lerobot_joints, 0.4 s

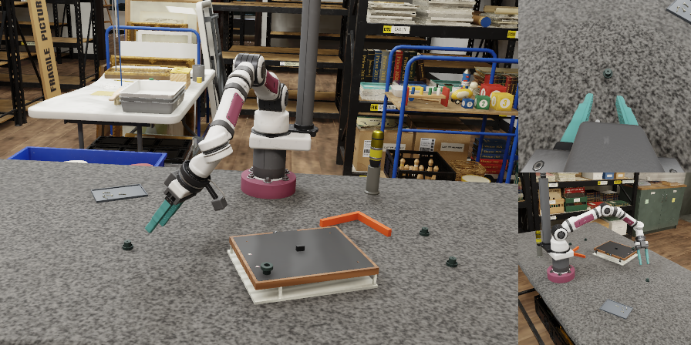R joints 11 61 62 -61 79 99, 475 -238 85, -17 -56 -81, -92 38 -7, 38. Camera 1596 27 608, -94 -3 -33, -5 100 4
{"j1.pos": 11.4, "j2.pos": 60.9, "j3.pos": 62.2, "j4.pos": -61.1, "j5.pos": 79.2, "j6.pos": 99.2, "grip.pos": 48}

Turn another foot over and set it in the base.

{"j1.pos": 13.3, "j2.pos": 67.6, "j3.pos": 61.8, "j4.pos": -76.6, "j5.pos": 82.8, "j6.pos": 102.0, "grip.pos": 48}
